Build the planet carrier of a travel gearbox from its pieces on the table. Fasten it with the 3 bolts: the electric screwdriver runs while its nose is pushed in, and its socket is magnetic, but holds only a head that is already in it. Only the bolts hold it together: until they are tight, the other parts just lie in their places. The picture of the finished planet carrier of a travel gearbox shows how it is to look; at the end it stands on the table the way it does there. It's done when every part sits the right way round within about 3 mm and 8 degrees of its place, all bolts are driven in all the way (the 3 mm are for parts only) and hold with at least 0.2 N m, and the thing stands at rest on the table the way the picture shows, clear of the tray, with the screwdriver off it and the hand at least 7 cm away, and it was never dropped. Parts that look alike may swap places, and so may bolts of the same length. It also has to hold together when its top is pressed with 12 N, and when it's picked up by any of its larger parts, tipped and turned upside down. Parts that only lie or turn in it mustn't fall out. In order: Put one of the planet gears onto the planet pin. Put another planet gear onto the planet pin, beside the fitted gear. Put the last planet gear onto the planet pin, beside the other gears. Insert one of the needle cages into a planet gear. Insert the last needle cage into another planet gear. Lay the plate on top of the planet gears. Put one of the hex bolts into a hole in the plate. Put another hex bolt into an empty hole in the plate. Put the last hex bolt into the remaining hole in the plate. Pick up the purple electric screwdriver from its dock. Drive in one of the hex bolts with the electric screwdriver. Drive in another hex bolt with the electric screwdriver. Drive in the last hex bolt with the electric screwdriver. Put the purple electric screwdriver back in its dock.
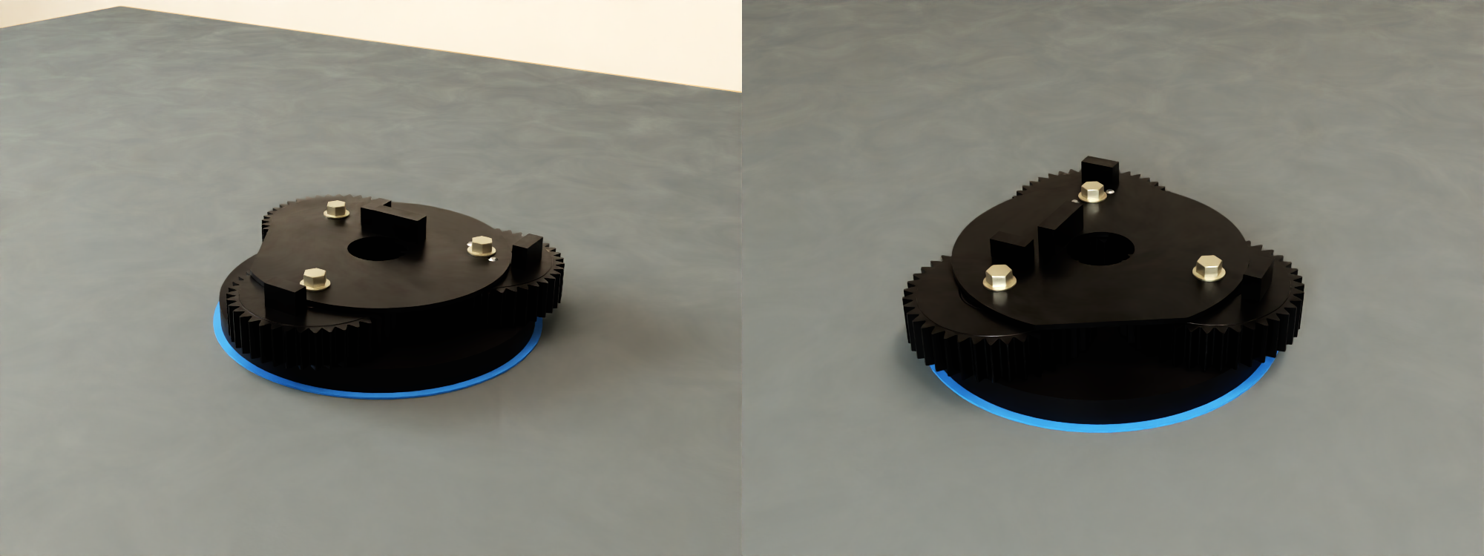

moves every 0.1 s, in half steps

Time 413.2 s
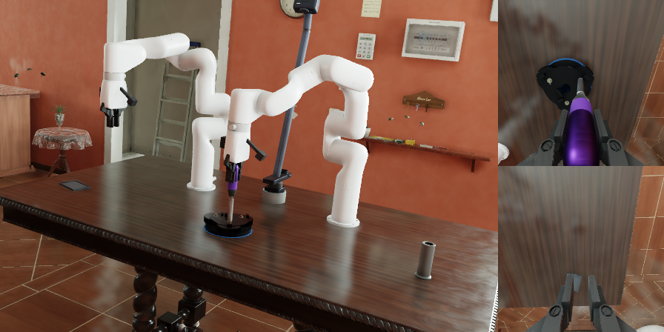C513 R378582738501600499449500414020e446520821 L494609676497600501453499412033e589520723

L503514503
hold
L505514504
L505516504
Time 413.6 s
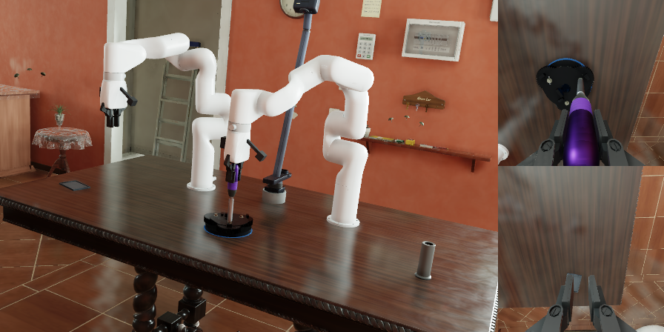C513 R378582738501600499449500414020e446520821 L494609676497600500453499412033e589520723

hold
L505516504
hold
L505518504
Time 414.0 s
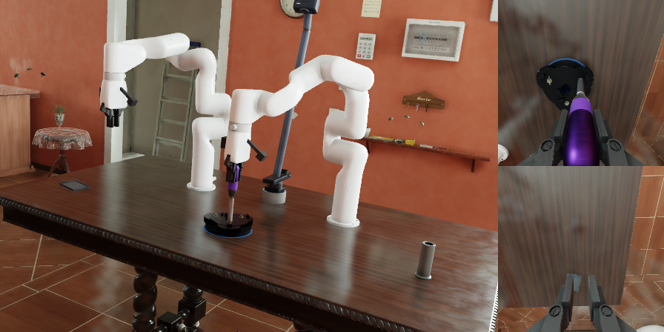C513 R378582738501600499449500414020e446520821 L495609676496600500453498412033e589520723

L505518504
hold
hold
hold
hold
hold
hold
hold
hold
hold
hold
hold
hold
L505520504
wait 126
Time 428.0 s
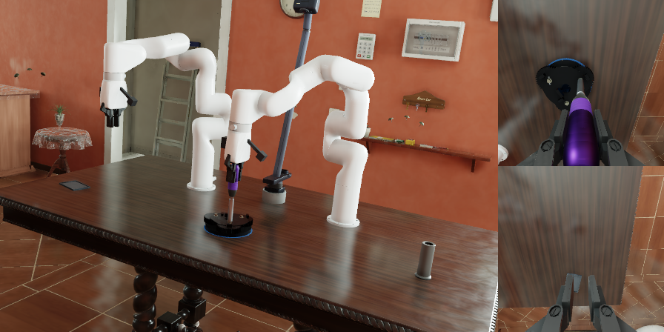C513 R378582738501600499449500414020e446520821 L495609676496600500453498412033e590520723

hold
hold
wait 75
L505522504
L505524507
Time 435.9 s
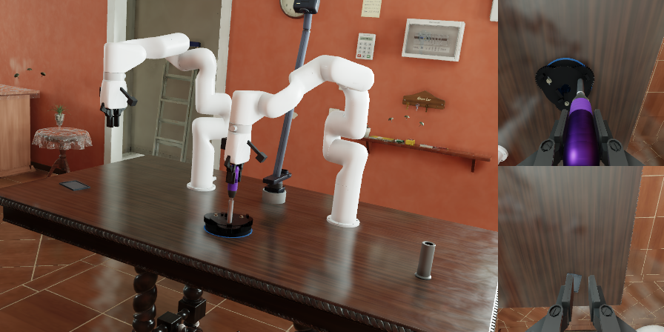C513 R378582738501600499449500414020e446520821 L495610677495600500453497412033e590520723

L506518505
L505518504
L505522504
L506524505
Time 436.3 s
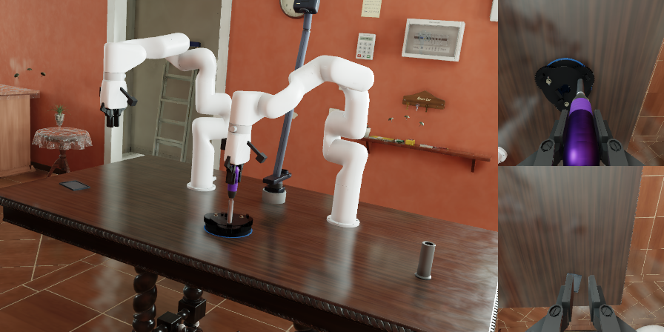C513 R378582738501600499449500414020e446520821 L495611677496600499453497412033e589520723

L506524505
L506526505
hold
hold
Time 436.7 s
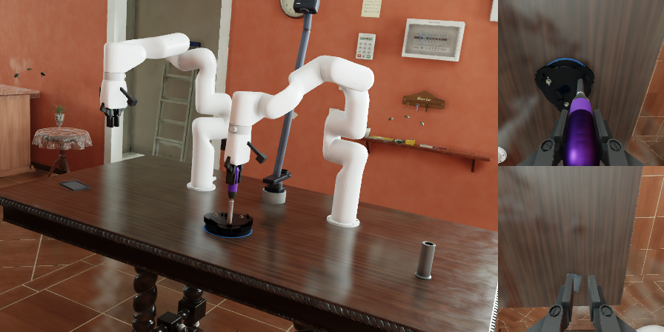C513 R378582738501600499449500414020e446520821 L495611677496600500453497412033e589520723

L506526505
hold
L506526505
hold
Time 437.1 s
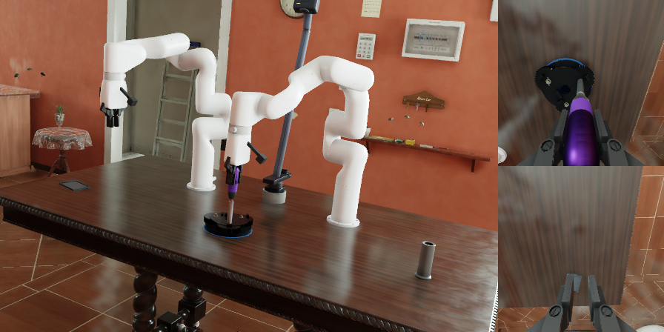C513 R378582738501600499449500414020e446520821 L495611677496600500453498412033e589520723

hold
hold
hold
hold
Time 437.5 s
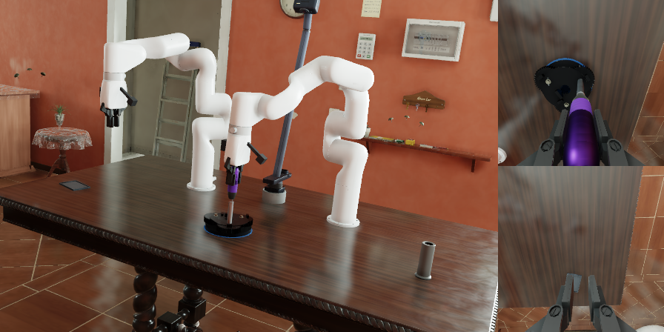C513 R378582738501600499449500414020e446520821 L495612677495600500453497412033e589520723

hold
hold
hold
hold
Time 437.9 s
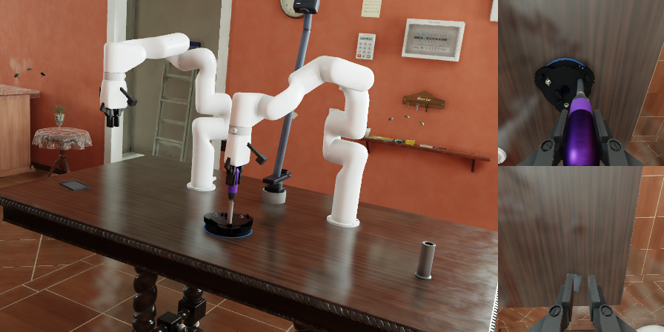C513 R378582738501600499449500414020e446520821 L495612677495600500453497412033e589520723

hold
hold
hold
hold
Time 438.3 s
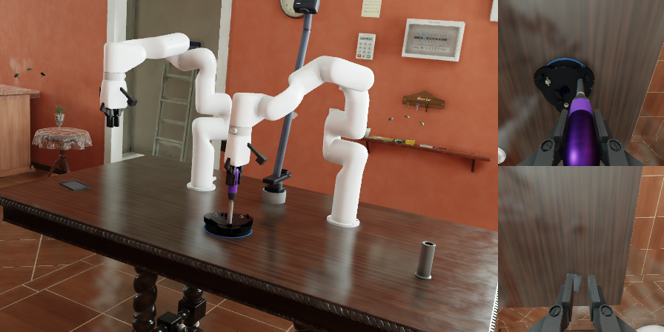C513 R378582738501600499449500414020e446520821 L495612677495600499453497412033e589520723

hold
hold
hold
hold
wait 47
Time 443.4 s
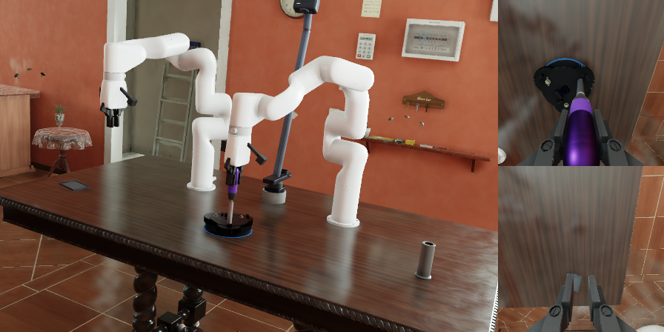C513 R378582738501600499449500414020e446520821 L495612677495600499453497412033e589520723

hold
hold
hold
hold
hold
hold
hold
hold
hold
hold
hold
L506520505
L506522505
L506524505
hold
L506526505
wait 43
L506524505
L505518504
L503510503
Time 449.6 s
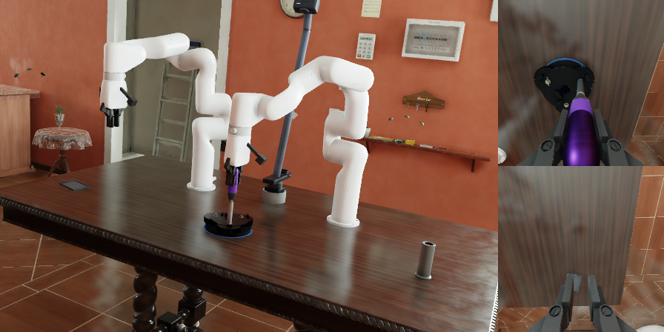C513 R378582738501600499449500414020e446520821 L495612676495600500453498412033e589520723

L503504500
L503500500
L501502498
L500502500
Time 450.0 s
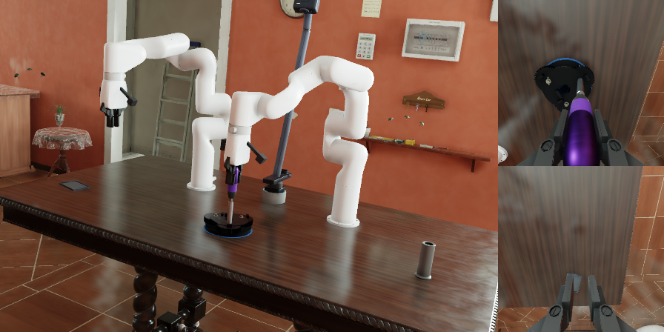C513 R378582738501600499449500414020e446520821 L494611676496600501453499412033e589520723

hold
L502502501
hold
hold
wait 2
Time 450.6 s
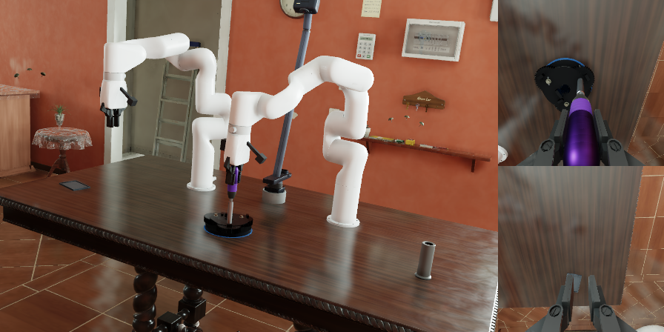C513 R378583738501600499449500414020e446520821 L494611676496600500453498412033e589520723

hold
hold
hold
L502506501
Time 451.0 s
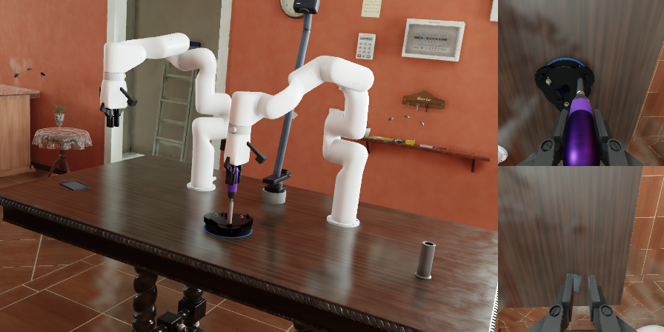C513 R378582738501600499449500414020e446520821 L494611676496600500453498412033e589520723

L502512501
L502516501
L503516503
L505516504
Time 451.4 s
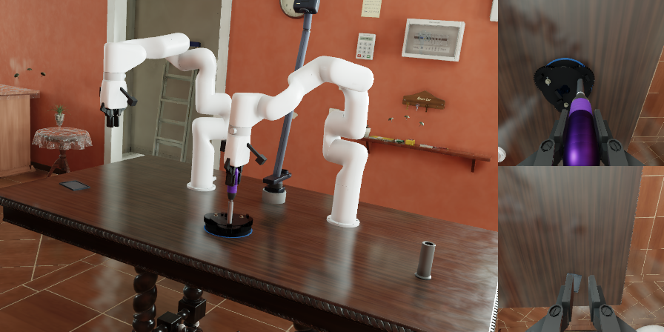C513 R378582738501600499449500414020e446520821 L495612676496600500453498412033e589520723

L505516504
L505518504
L506520505
L506522505
L507522504
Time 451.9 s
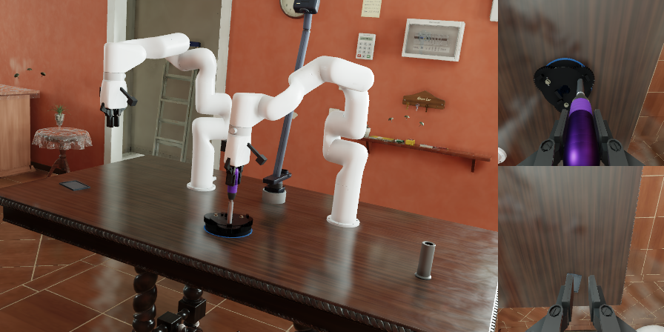C513 R378582738501600499449500414020e446520821 L495612676495600500453498412033e589520723

L509522505
hold
L508524506
hold
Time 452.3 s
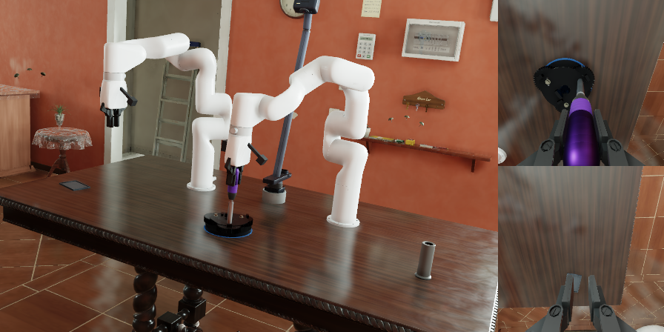C513 R378582738501600499449500414020e446520821 L495612677495600499453497412033e590520724

hold
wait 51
L506520502
L503512500
L500502497
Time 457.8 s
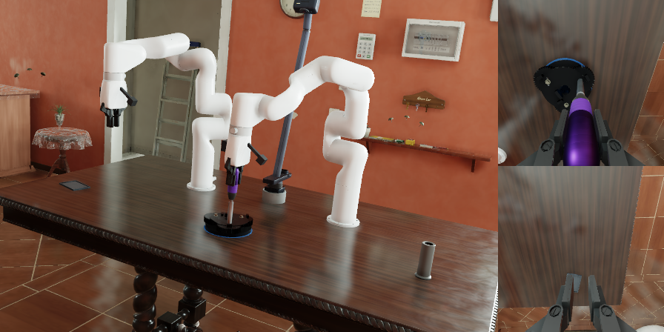C513 R378582738501600499449500414020e446520821 L495612676495600500453497412033e589520723

L498490496
L498478496
L497462497
L498440496
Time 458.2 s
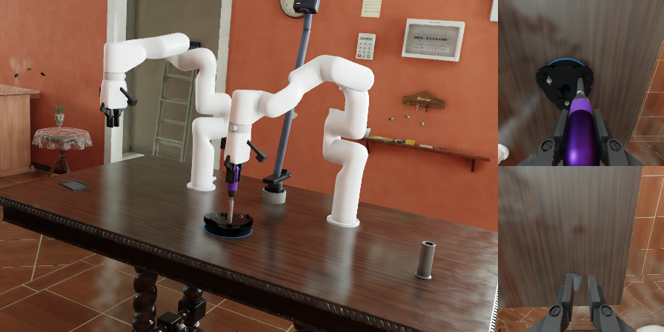C513 R378583738501600499449500414020e446520821 L495610676496600501453499412033e589520723

L500428497
L514432493
L531444487
L558458477
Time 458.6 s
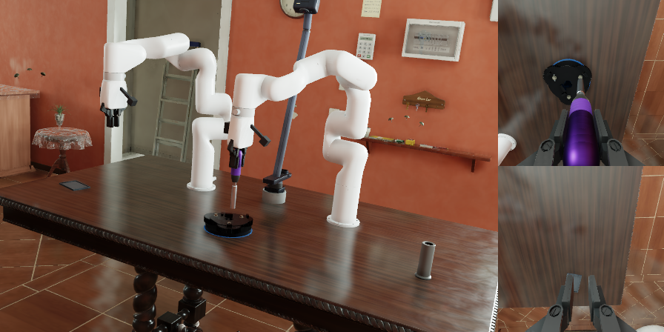C513 R378583738501600499449500414020e446520821 L498595675496600500453499412033e593519726

L580472470
L595482464
L600488463
L602488465
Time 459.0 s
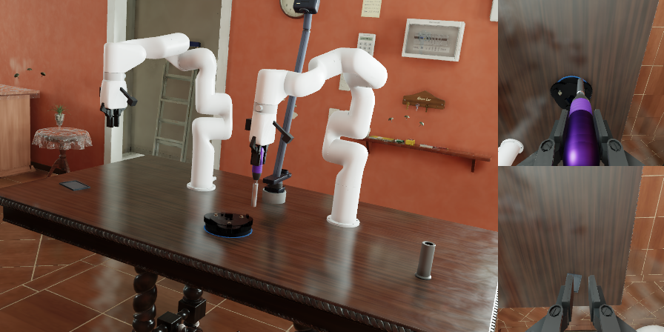C513 R378583738501600499449500414020e446520821 L516591667496600500453498412033e602518734

L600490463
L600490463
L601490462
L603490460
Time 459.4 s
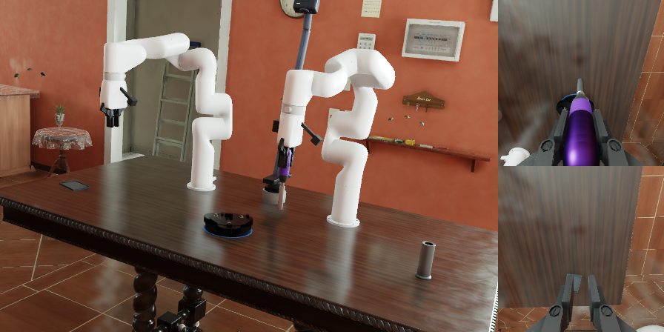C513 R378583738501600499449500414020e446520821 L538589659496600500453498412033e610519741

L599490465e512504523
L600490466501500498500
L597486464
L601484462
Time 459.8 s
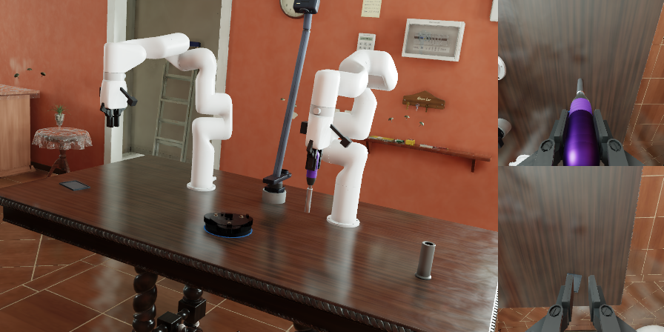C513 R378583738501600499449500414020e446520821 L559587651496600501452499412033e612520745

L601482462
L600486463
L601488462
L604490462
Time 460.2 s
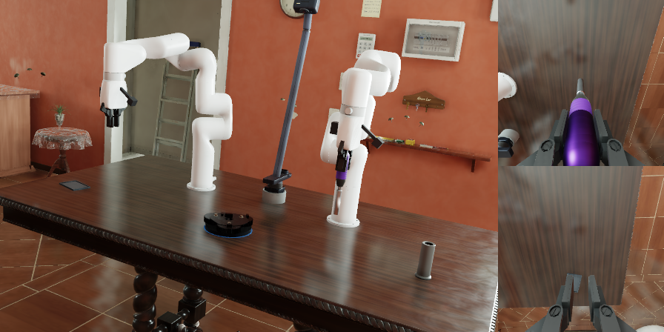C513 R378583738501600499449500414020e446520821 L581584643496600501452499412033e614520745

L601488462
L604488462
L600488463
L602488465
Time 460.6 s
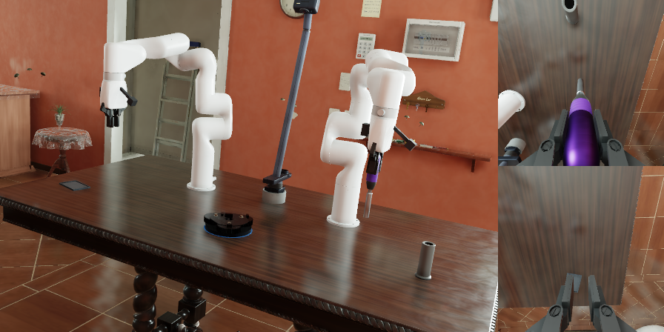C513 R378582738501600499449500414020e446520821 L603582635495600501452499412033e613519741

L599486465
L599488465
L599490465
L600490463
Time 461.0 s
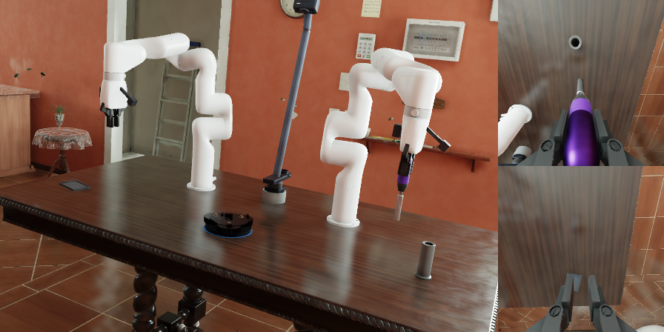C513 R378582738501600499449500414020e446520821 L624580627495600501452499412033e611518732

L596492465
L584500468
L567514475
L544522482
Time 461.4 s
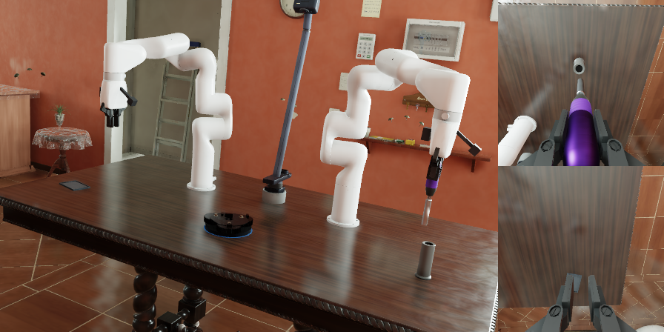C513 R378582738501600499449500414020e446520821 L640580620495600501452499412033e609519720

L526524490
L508520496500500500500
L506516499
L500508500
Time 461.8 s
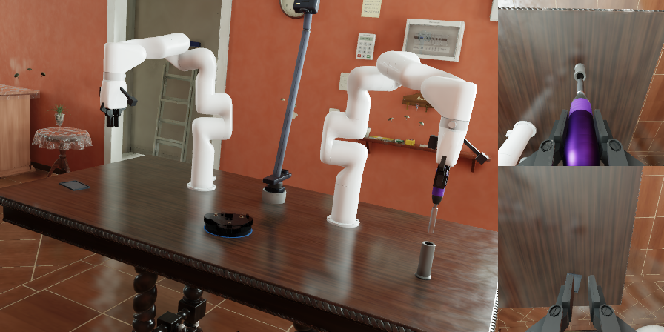C513 R378583738501600499449500414020e446520821 L645585618495600501452499412033e608520717

hold
hold
hold
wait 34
L500500500
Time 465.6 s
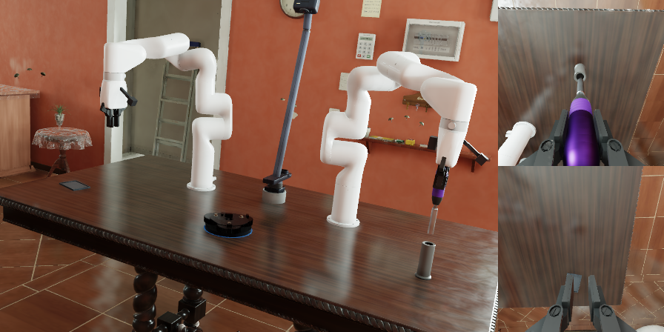C513 R378583738501600499449500414020e446520821 L645585618495600501453499412033e608520717

L503510500
L503524500
L502544501501500498500
L502558501
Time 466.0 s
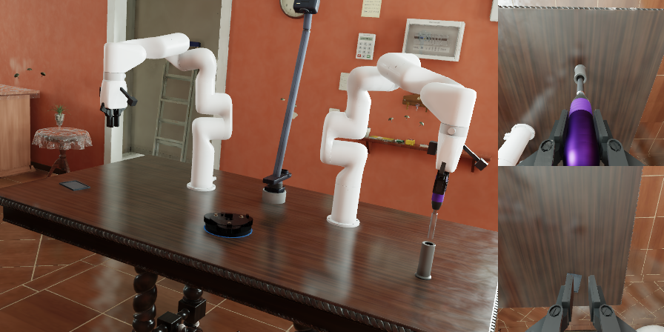C513 R378583738501600499449500414020e446520821 L645589618495600501453499412033e608520716

L499570502
L500570500
L498562499
L500554500
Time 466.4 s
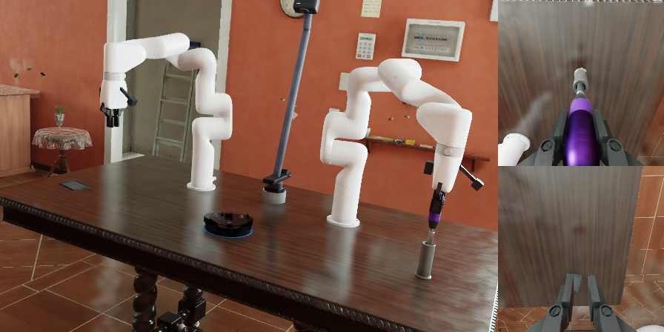C513 R378583738501600499449500414020e446520821 L645604618496600502452500412033e608521714

L499548502
L500540500
L500532500
L500524500
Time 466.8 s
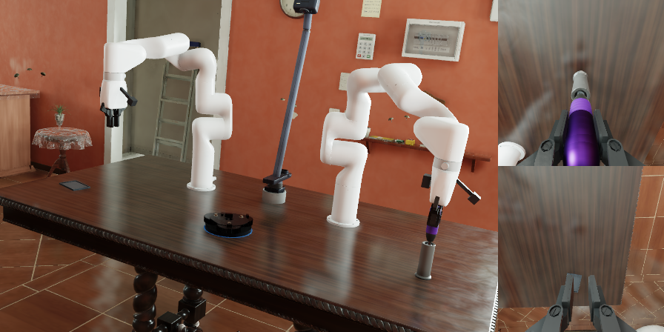C513 R378583738501600499449500414020e446520821 L645615619496600502453500412033e607521711

L500514500
L499510502
hold
hold
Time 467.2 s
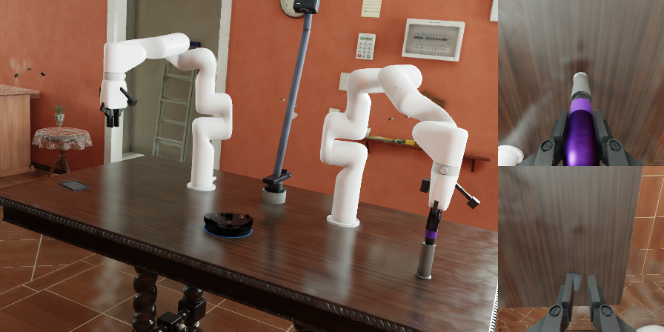C513 R378582738501600499449500414020e446520821 L645617619496600502453499412033e607521710

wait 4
L500500500
L500504500
L500506500
L500506500500500500515
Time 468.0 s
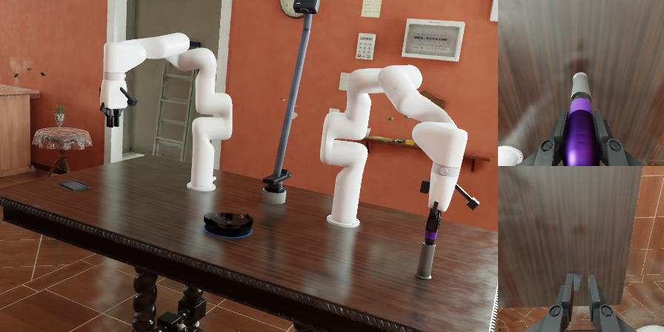C513 R378583738501600499449500414020e446520821 L645618619496600502453500412033e607522710

hold
L502502501
hold
L499502502
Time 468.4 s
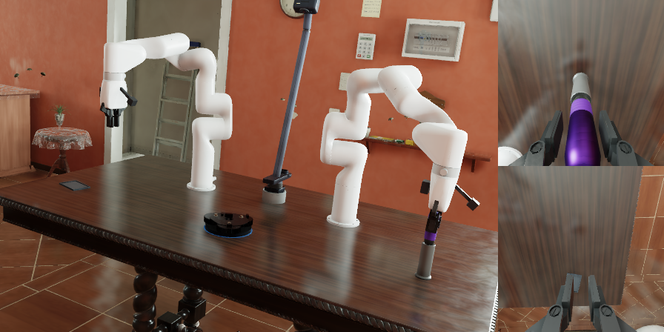C513 R378583738501600499449500414020e446520821 L645619619496600501453499412048e607522710

hold
hold
L500494500
L500482500
L500464500
